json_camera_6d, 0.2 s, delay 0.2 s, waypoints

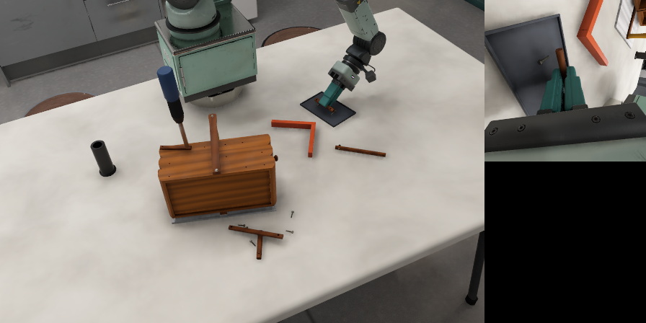R 256 -180 1416, -56 82 16, -57 -23 -79, 8. Camera 920, -8 -71 -70
{"arm": {"position": [0.256, -0.180, 1.416], "rotation": [0.603, 0.529, -0.597, -0.572, -0.234, -0.786], "gripper": 0.008}}

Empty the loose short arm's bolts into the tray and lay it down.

{"arm": {"position": [0.254, -0.180, 1.413], "rotation": [0.603, 0.530, -0.596, -0.572, -0.233, -0.787], "gripper": 0.004}}
